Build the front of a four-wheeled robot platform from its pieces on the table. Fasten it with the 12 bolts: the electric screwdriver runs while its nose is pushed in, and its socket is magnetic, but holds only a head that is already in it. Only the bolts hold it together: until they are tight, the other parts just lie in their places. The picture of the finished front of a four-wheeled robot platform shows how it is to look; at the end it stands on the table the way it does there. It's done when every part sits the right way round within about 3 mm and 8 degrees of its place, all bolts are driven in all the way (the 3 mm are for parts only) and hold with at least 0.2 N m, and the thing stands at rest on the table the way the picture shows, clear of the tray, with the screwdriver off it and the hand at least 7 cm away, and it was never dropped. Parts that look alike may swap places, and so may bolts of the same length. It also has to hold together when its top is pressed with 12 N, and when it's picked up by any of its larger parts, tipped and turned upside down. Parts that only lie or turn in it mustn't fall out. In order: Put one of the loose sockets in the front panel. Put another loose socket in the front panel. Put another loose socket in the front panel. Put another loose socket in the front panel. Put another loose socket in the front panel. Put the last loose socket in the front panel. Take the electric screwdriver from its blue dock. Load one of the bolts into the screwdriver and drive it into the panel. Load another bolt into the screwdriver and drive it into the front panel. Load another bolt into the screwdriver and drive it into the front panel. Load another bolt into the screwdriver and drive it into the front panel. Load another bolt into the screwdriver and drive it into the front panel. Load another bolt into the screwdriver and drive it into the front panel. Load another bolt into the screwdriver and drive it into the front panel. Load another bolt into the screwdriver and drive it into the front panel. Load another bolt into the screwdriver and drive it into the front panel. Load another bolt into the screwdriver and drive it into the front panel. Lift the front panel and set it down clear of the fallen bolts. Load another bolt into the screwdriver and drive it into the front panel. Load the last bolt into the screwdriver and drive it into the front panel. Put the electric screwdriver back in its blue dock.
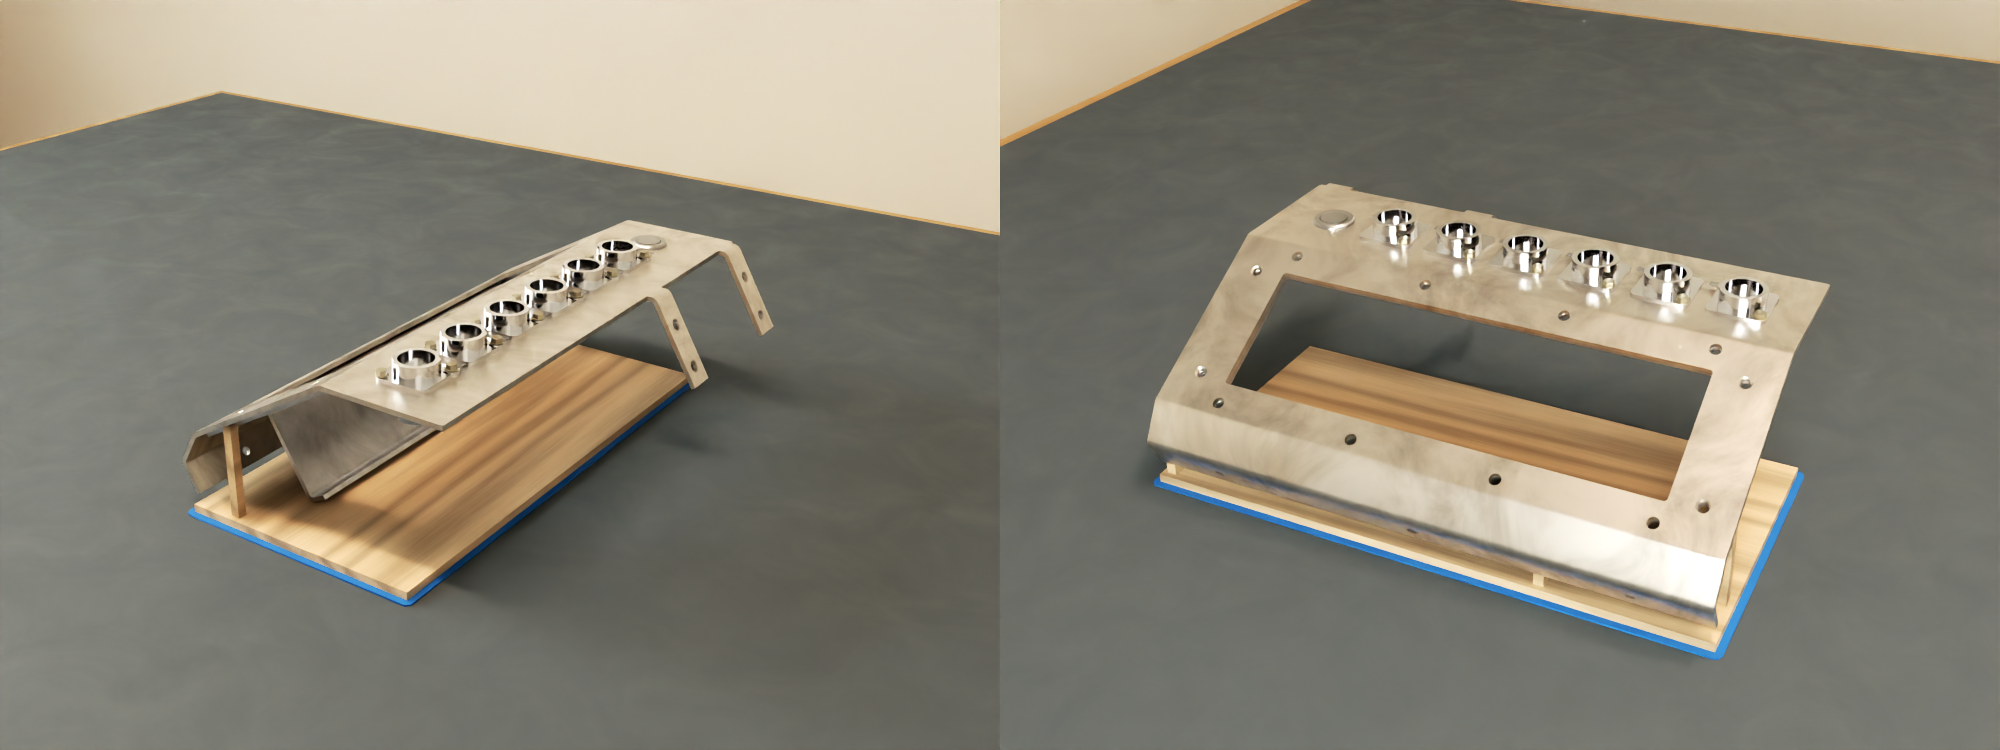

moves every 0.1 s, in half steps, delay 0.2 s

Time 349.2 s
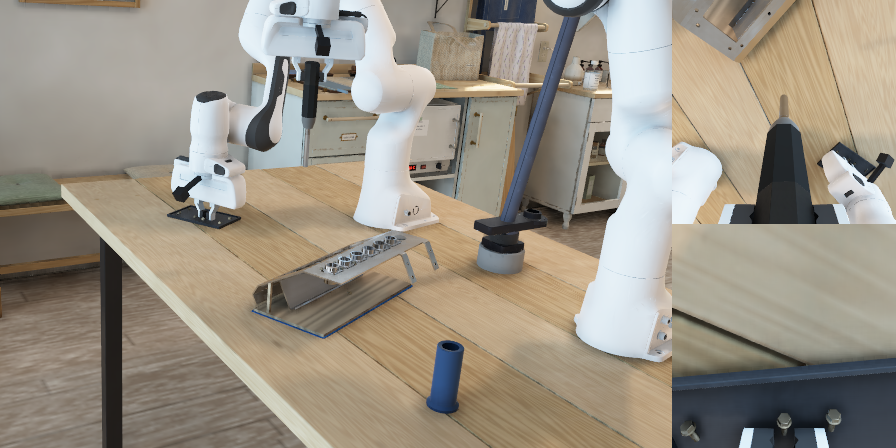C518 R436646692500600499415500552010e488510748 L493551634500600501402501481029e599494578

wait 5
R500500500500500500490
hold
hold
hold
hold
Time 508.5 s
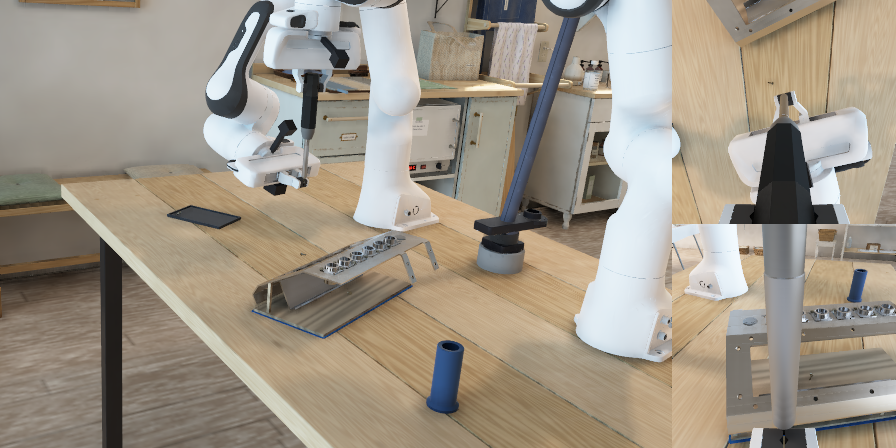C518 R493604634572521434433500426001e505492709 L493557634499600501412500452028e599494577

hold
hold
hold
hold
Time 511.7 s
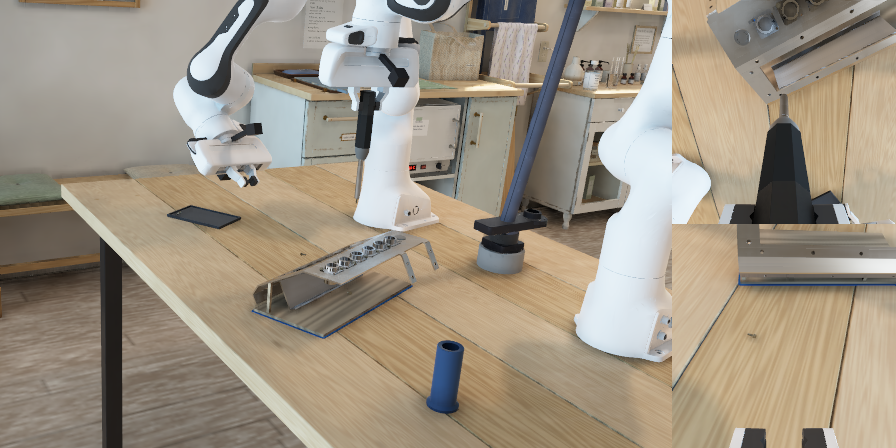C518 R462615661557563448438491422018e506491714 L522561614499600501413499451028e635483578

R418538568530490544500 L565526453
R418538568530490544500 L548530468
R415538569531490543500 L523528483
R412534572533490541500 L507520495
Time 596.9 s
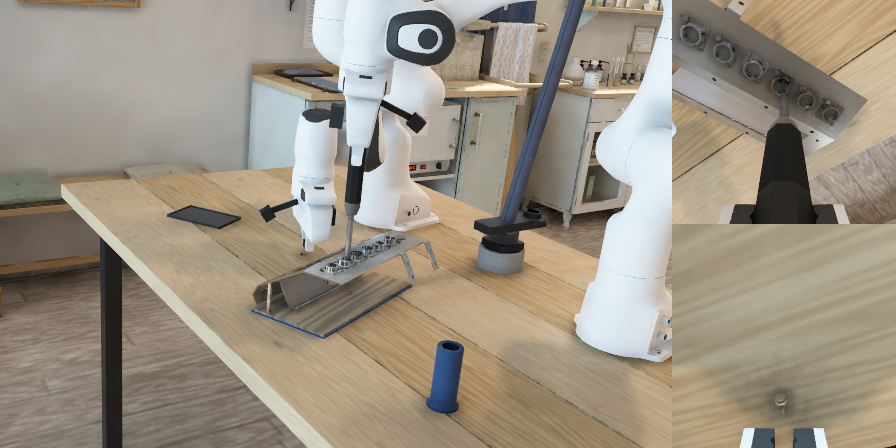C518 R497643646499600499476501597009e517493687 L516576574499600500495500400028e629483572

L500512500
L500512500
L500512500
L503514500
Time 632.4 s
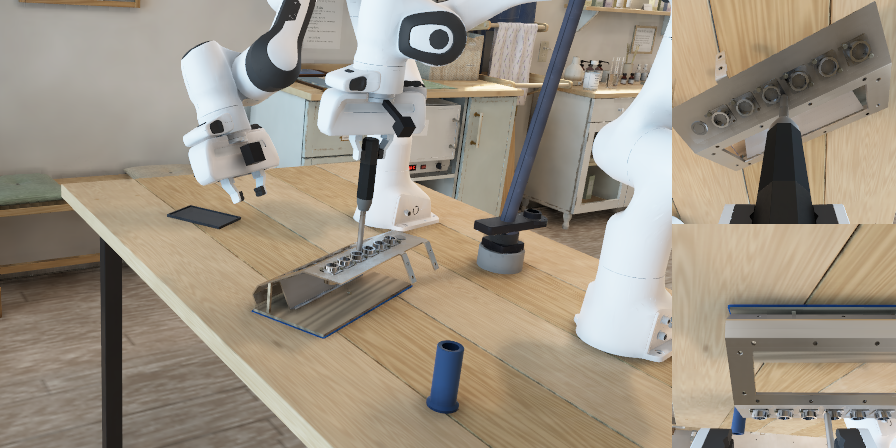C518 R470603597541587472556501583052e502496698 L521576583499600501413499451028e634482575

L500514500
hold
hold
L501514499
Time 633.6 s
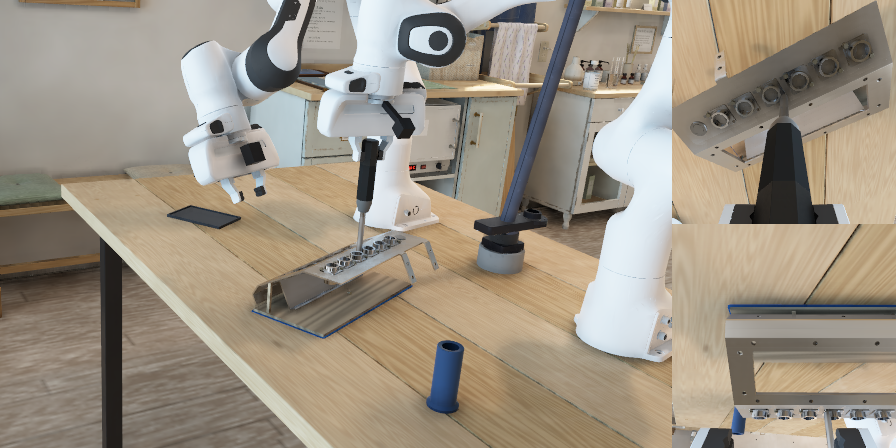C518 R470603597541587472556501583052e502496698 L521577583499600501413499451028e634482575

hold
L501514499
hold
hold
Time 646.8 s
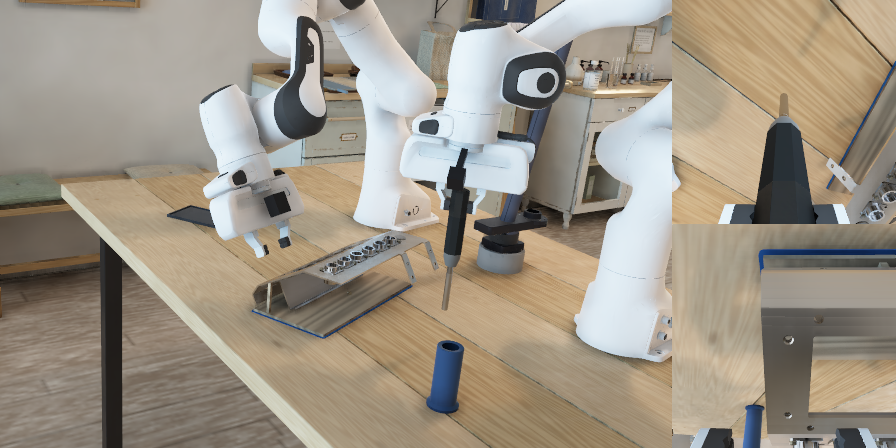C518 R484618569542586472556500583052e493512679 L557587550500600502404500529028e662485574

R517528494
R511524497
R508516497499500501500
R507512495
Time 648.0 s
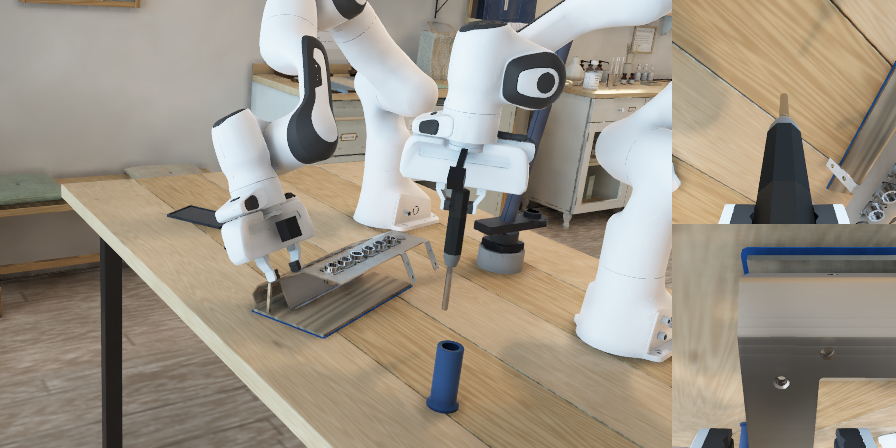C518 R489627566541587472556500583052e493517674 L557587550500600502404500529028e662485574

R500502500
hold
R501502499
hold
hold
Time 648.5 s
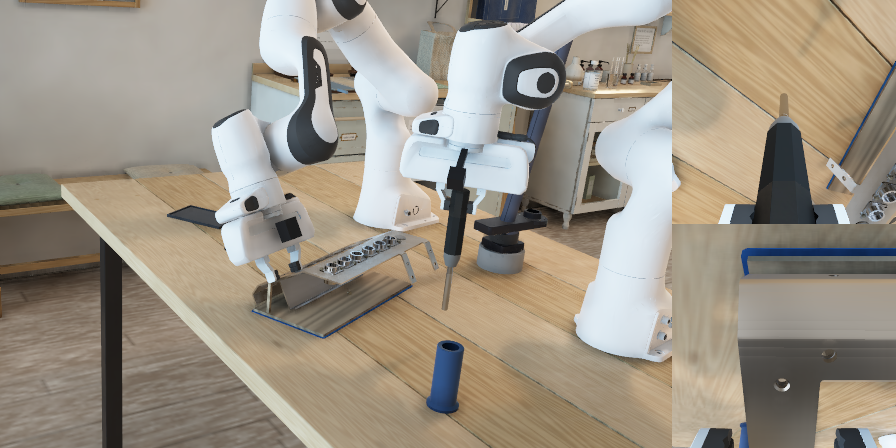C518 R489628566541587472556500583052e493517674 L557587550500600502404500529028e662485574

R500502500
hold
R503502500
R503502500
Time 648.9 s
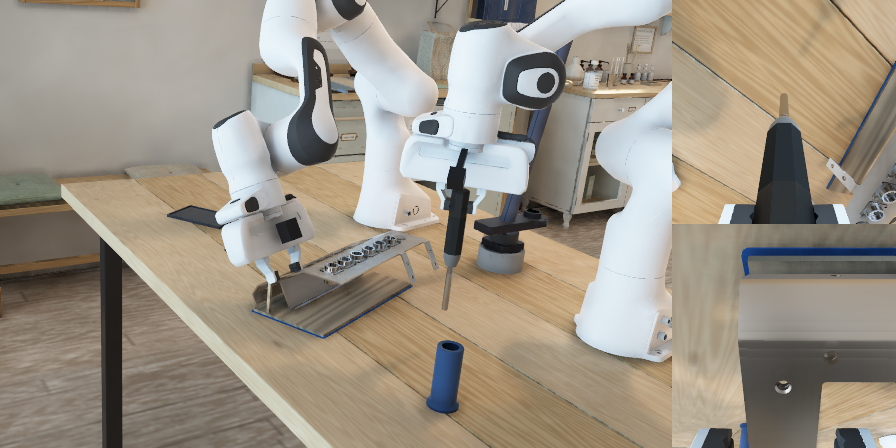C518 R489628566541587472556500583052e492518674 L557587550500600502404500529028e662485574

R504502498
R501504499
R501504499
R501504499
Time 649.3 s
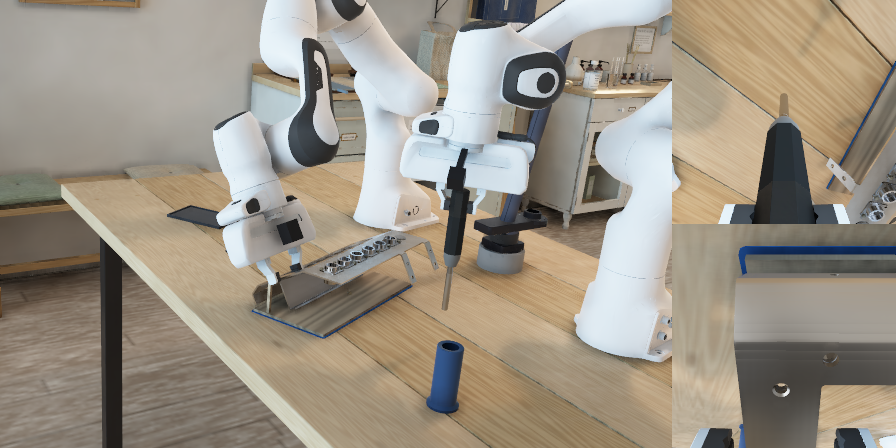C518 R490628566541587472556501583052e493518674 L557587550500600502404500529028e662485574

R501504499
R501504499
hold
R501502499
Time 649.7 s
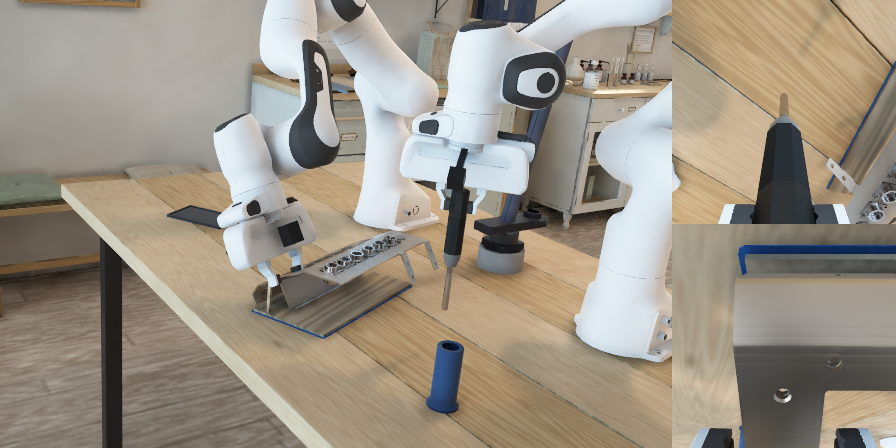C518 R490629566541587472556500583052e492518673 L557587550500600502404500529028e662485574

hold
hold
hold
hold
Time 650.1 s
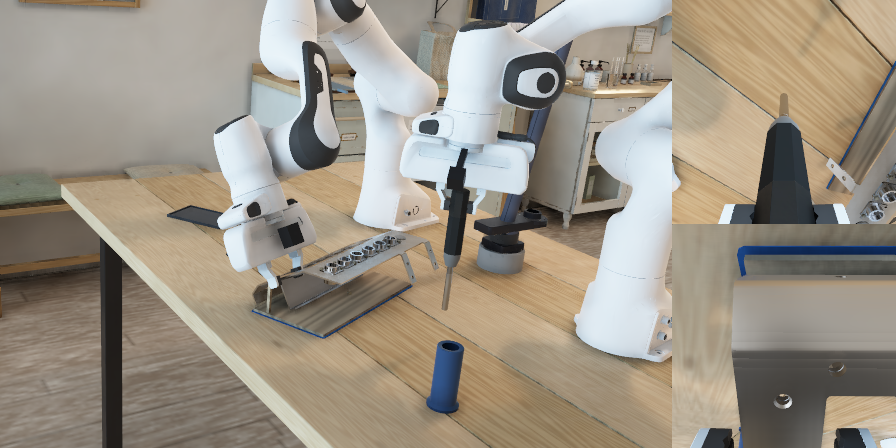C518 R490630565541587472556500583052e492519673 L557587550500600502404500529028e662485574

hold
R497498500
hold
R497498500
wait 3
R500500500500500500460
R500500500500500500460
R500500500500500500460
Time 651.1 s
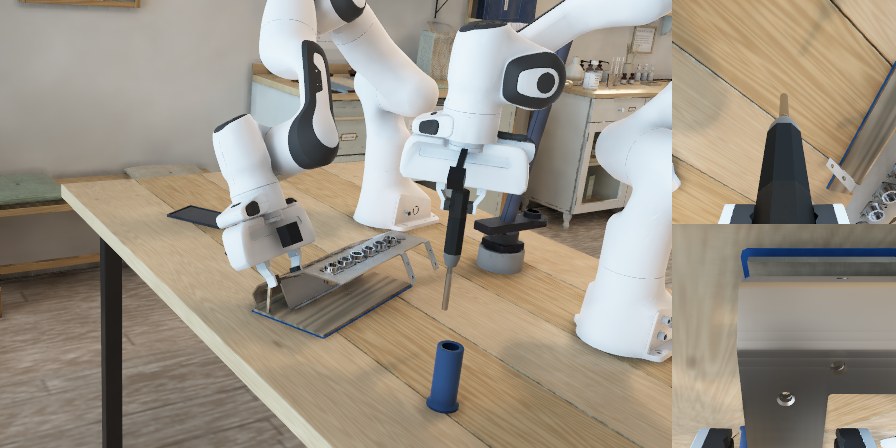C518 R490629565541587472556500583052e492519673 L557587550500600502404500529028e662485574

hold
R500500500500500500464
R500500500
hold
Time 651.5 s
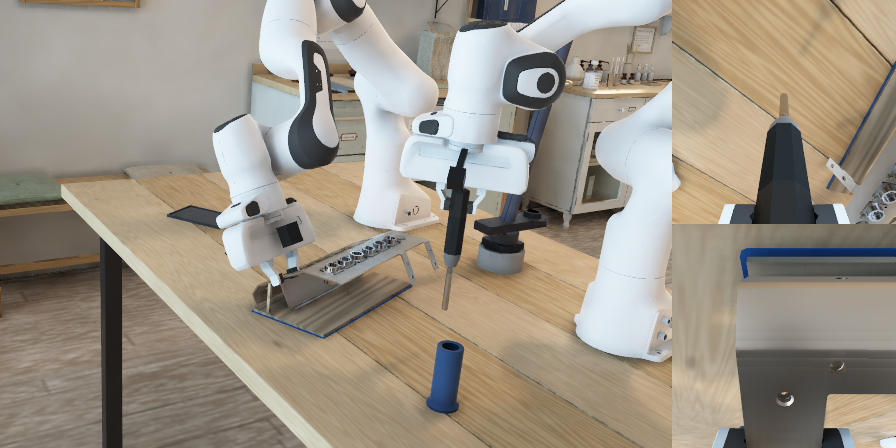C518 R490629566541587472556500583033e492519673 L557587550500600502404500529028e662485574

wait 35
R500498500
hold
R501494501499500501500
R503492503
R503488503496500502500
R503484503494500503500
R503482506494500503500
R503482506494500503500
R502476504
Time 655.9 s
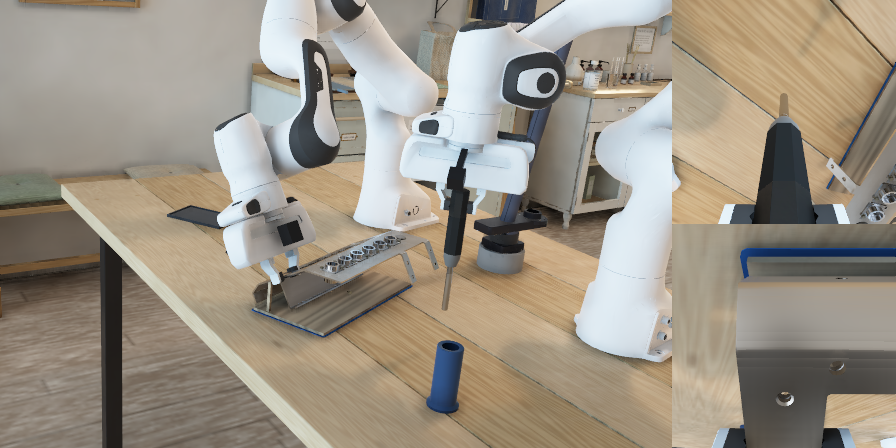C518 R490629566540587471556502583033e492518674 L557587550500600502404500529028e662485574

R501480501496498502500
R500486500
hold
hold
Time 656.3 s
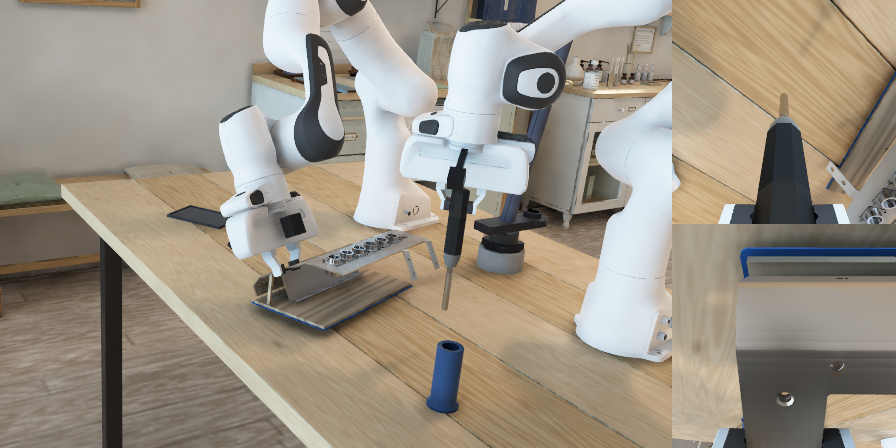C518 R490625567538587468556506583033e493515676 L557587550500600502404500529028e662485574

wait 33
R497492500
R499488501
R500484500500498503500
R500478503497498503500
R500472506493498505500
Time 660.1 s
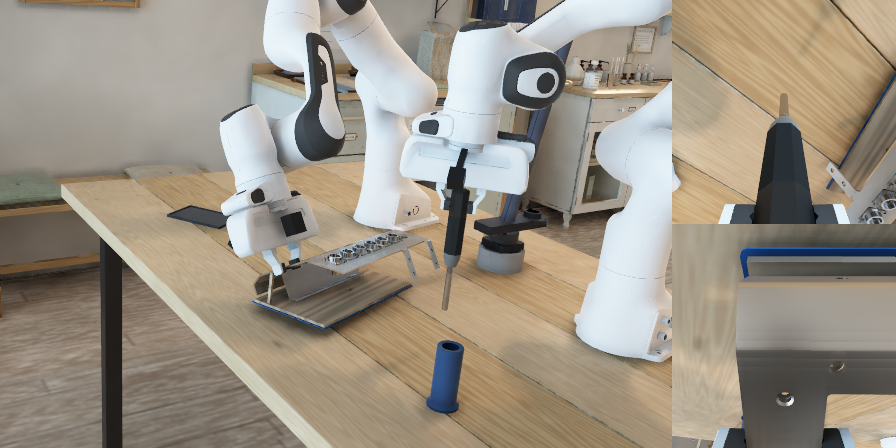C518 R490625567538587468556506583033e493515676 L557587550500600502404500529028e662485574

R500470508492500506500
R502466507492498506500
R503466508492498506500
R503466511492498506500
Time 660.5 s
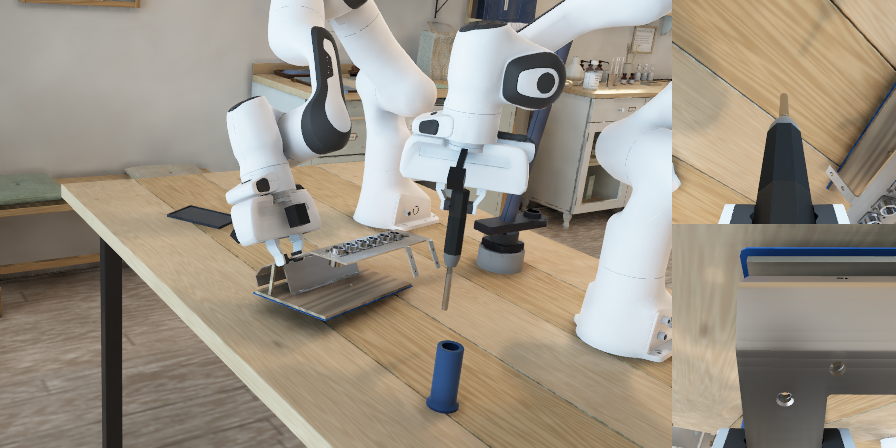C518 R491621568535587464556512582033e495511679 L557587550500600502404500529028e662485574

R505466513492498506500
R505466513492498506500
R505468513492498506500
R505472510493498505500
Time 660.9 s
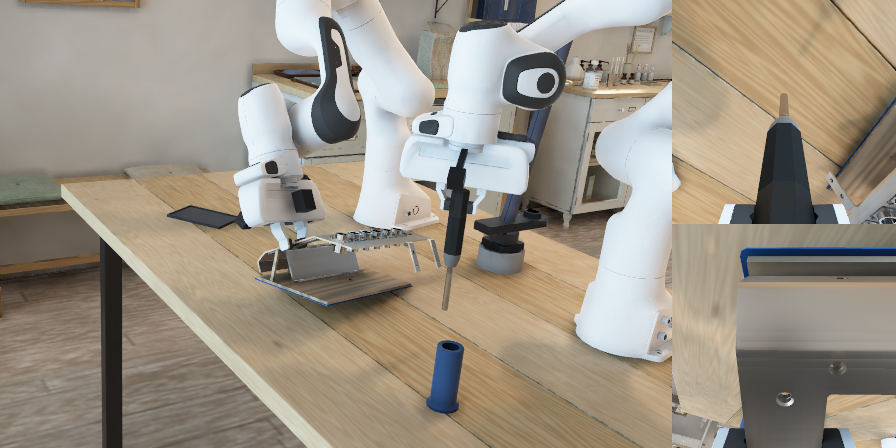C518 R492615570530585458555520581033e497507683 L557587550500600502404500529028e662485574

R503480508496498504500
R502486507
R499492504500498500500
R499494501
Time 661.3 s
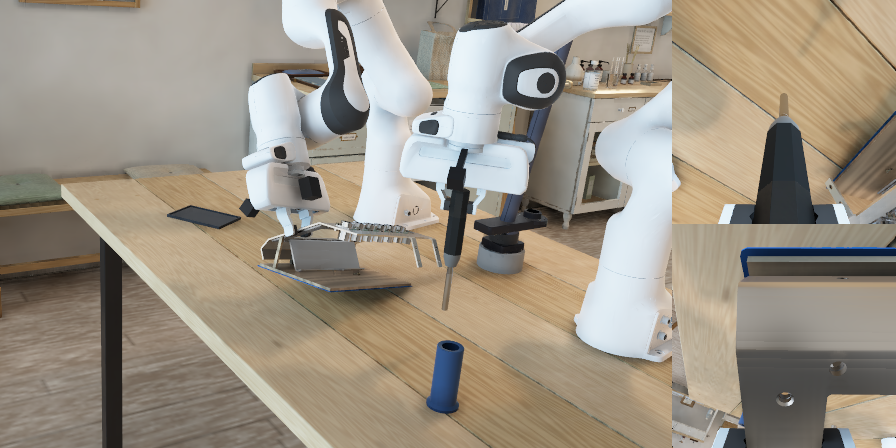C518 R494610572527584453554527579033e498503687 L557587550500600502404500529028e662485574

hold
hold
hold
hold
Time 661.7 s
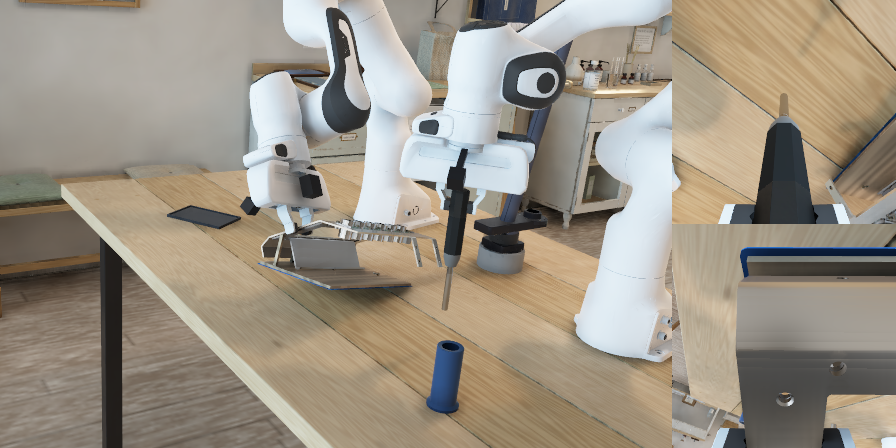C518 R494610572527584452554528579033e498503687 L557587550500600502404500529028e662485574

hold
hold
hold
hold
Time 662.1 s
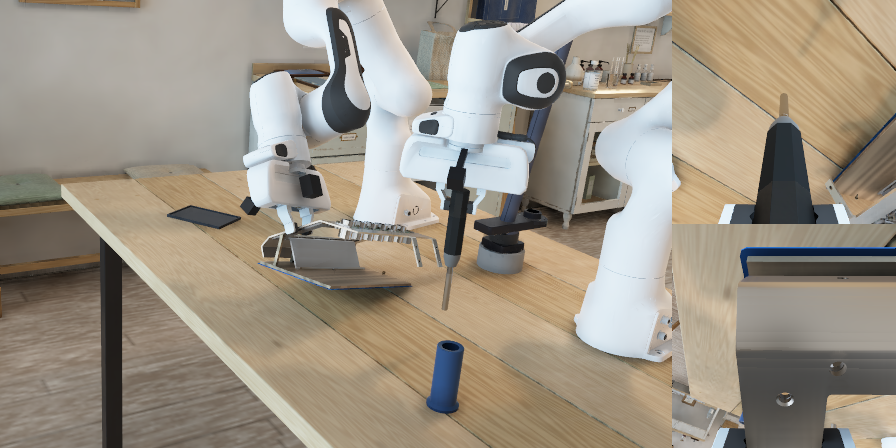C518 R494610572527584452554528579033e498503687 L557587550500600502404500529028e662485574

hold
hold
hold
hold
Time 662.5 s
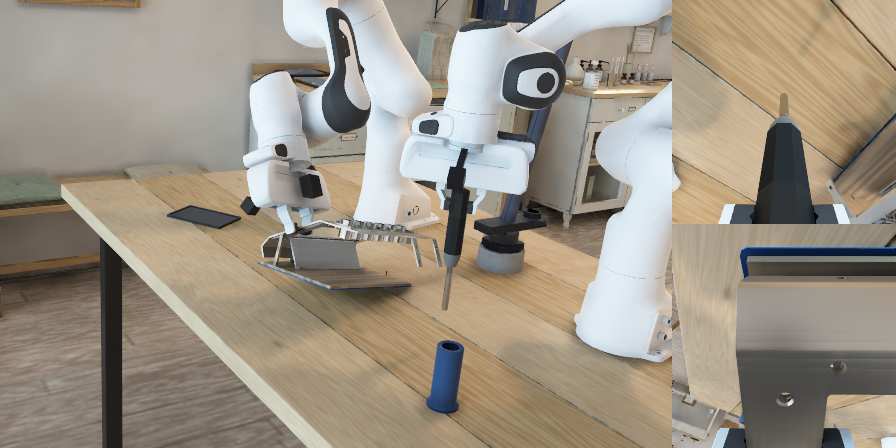C518 R494610572527584452554528579033e498503687 L557587550500600502404500529028e662485574

hold
hold
hold
hold
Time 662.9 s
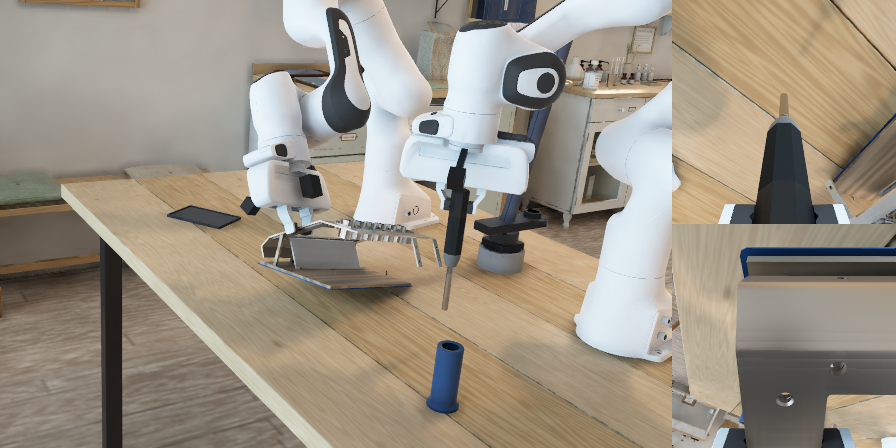C518 R494610572527584452554528579033e498503687 L557587550500600502404500529028e662485574

hold
hold
hold
hold
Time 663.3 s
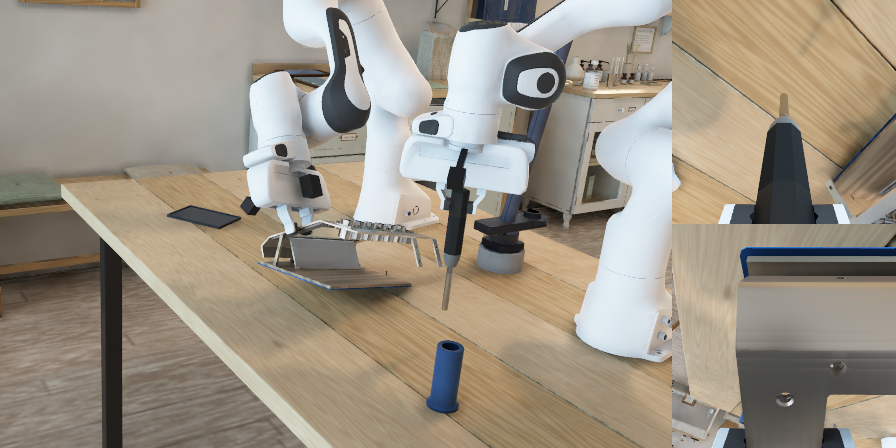C518 R494610572527584452554528579033e498503687 L557587550500600502404500529028e662485574

hold
hold
hold
hold
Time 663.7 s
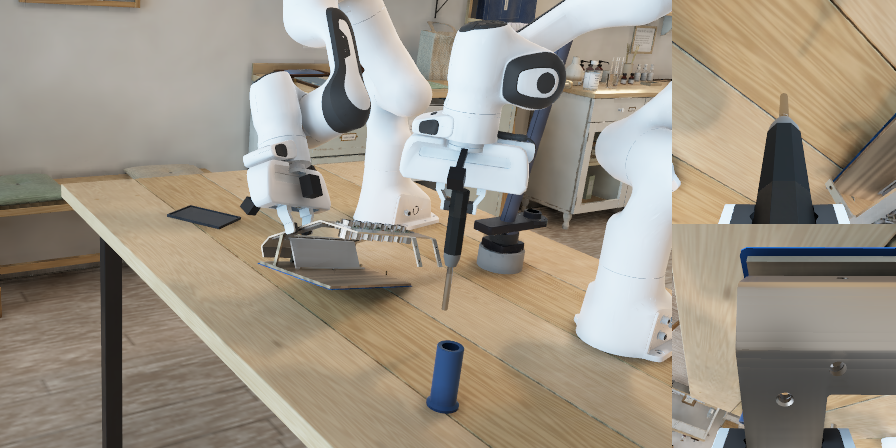C518 R494610572527584452554528579033e498503687 L557587550500600502404500529028e662485574

hold
hold
hold
hold
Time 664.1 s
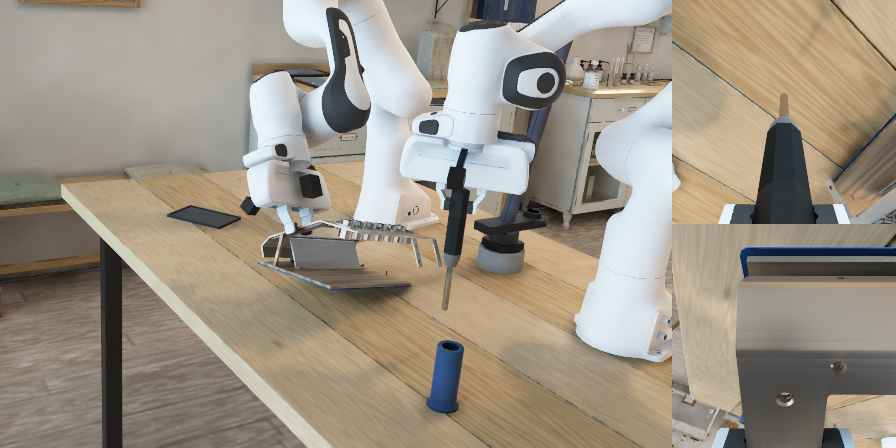C518 R494610572527584452554528579033e498503687 L557587550500600502404500529028e662485574

hold
hold
hold
hold
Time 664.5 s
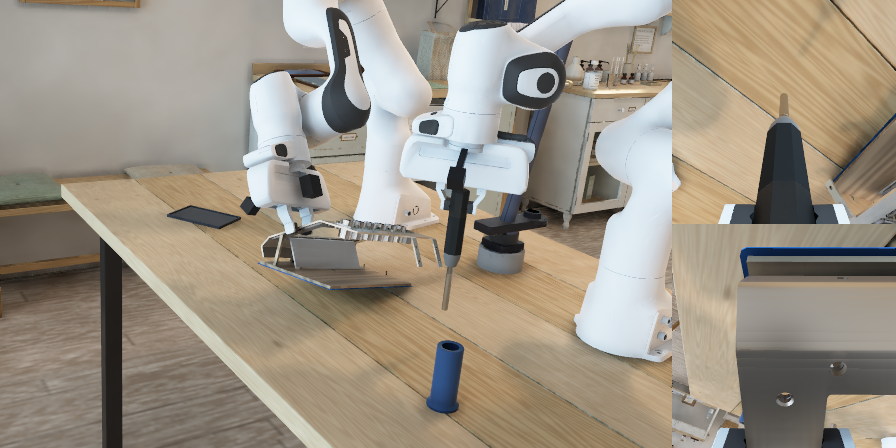C518 R494610572527584452554528579033e498503687 L557587550500600502404500529028e662485574

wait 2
R500494503500498500500
R501492501499496501500
R503490503
R502488504497496503500
R502484507497498503500
R503482508496498504500
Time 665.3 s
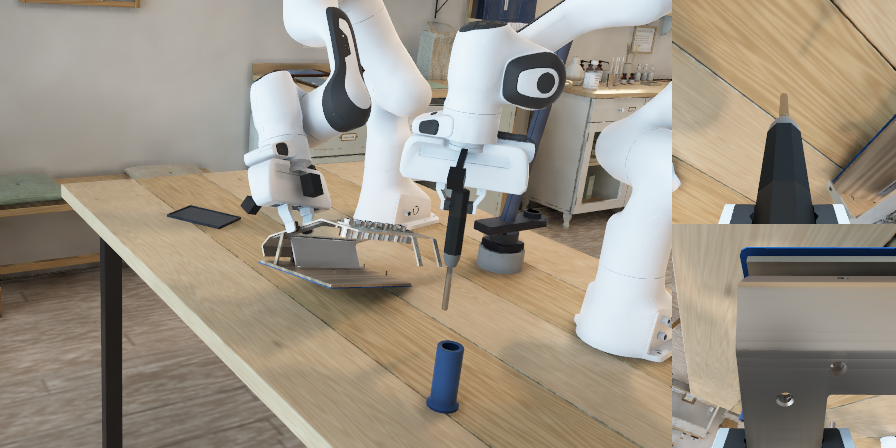C518 R494609572527583452554529579033e498503688 L557587550500600502404500529028e662485574

R505480507496496504500
R505482507496498504500
R503482508496498504500
R503482508496498504500
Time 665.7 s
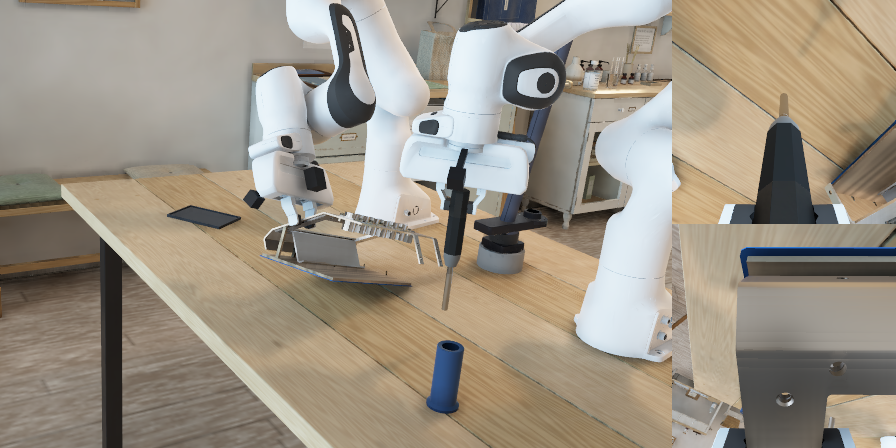C518 R495606574525582448553533578033e499500691 L557587550500600502404500529028e662485574

R505482507496498504500
R505482507
R503486506497498503500
R500488506
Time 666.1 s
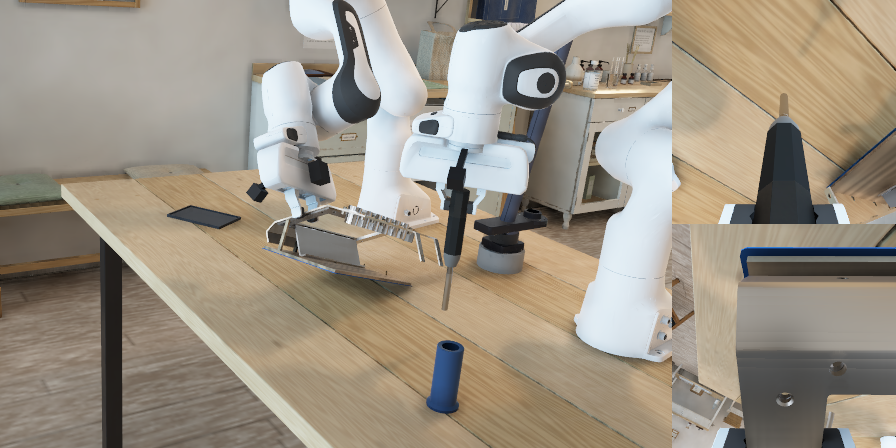C518 R496603575523581446552537577033e500499693 L557587550500600502404500529028e662485574

R499490504499498501500
hold
hold
hold
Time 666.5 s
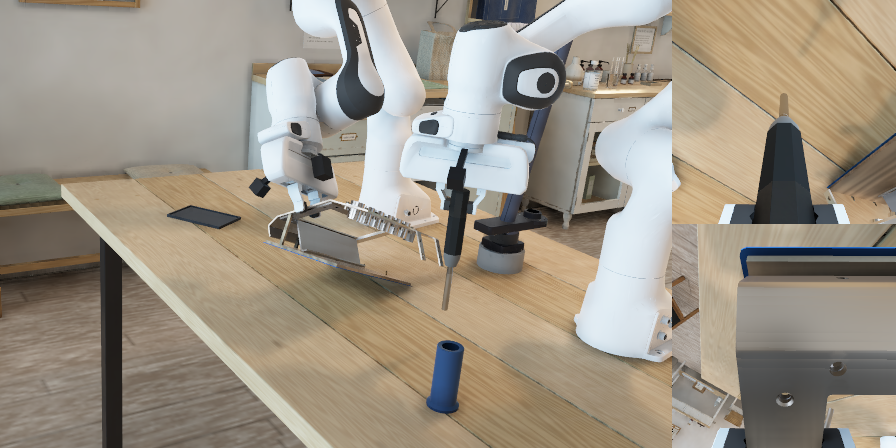C518 R497602576521580444552540576033e500498694 L557587550500600502404500529028e662485574

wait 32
R500496500
R499500499
R497502497503498500500
R497506497504498498500
R496508496504498498500
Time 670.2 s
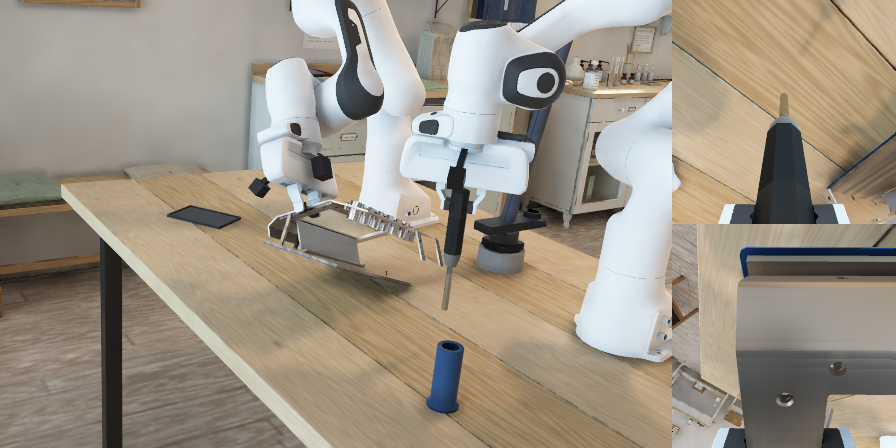C518 R497602576522580445552538577033e500499694 L557587550500600502404500529028e662485574

R493512493506498497500
R494514489508498497500
R491518486508498497500
R489518485508498497500
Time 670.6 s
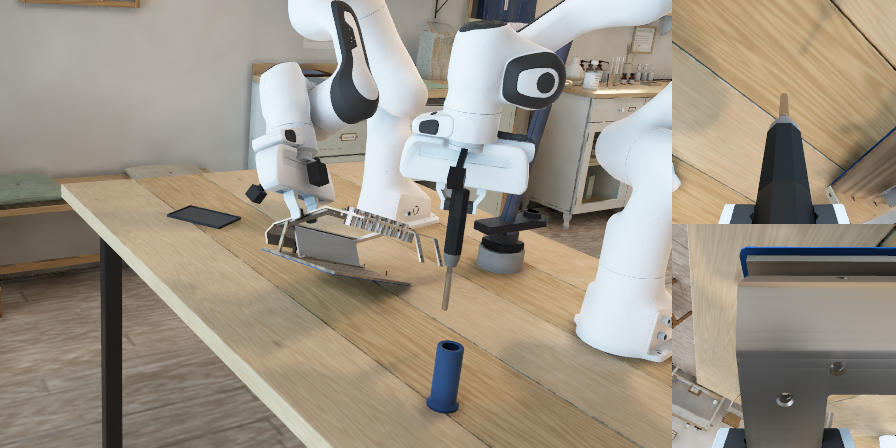C518 R495605574524582448552534578033e499500692 L557587550500600502404500529028e662485574

R484520482507500495500
R482518475507500495500
R479520473507500495500
R483520474506500497500
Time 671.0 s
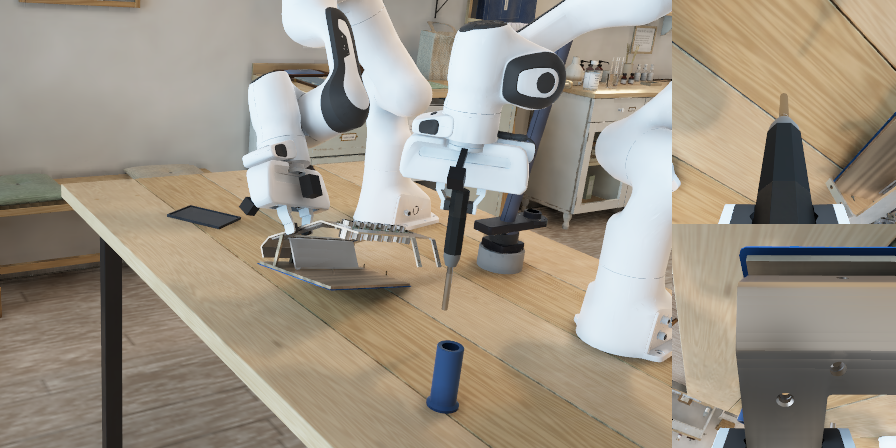C518 R493610571528584454553526581033e498503687 L557587550500600502404500529028e662485574

R483520477506502497500
R481518477507502495500
R479518475507502495500
R481518477505502494500
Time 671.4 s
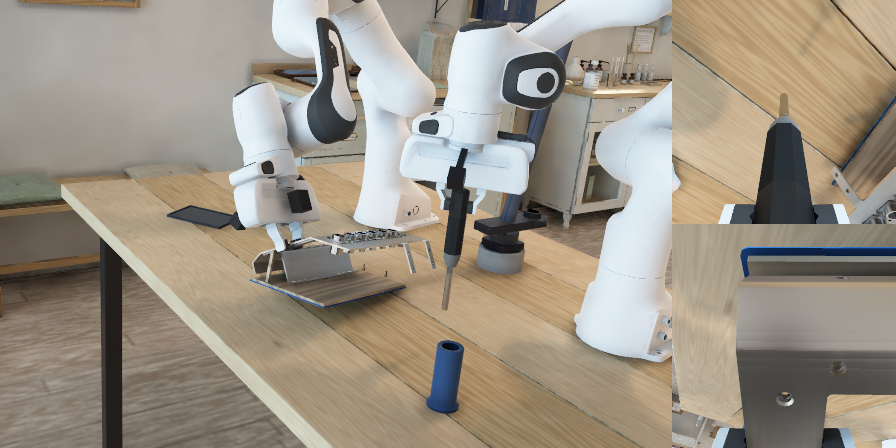C518 R490616565531586460553519582033e496509681 L557587550500600502404500529028e662485574

R483518477505502494500
R482516478505502494500
R489516482505502494500
R490514488504504496500
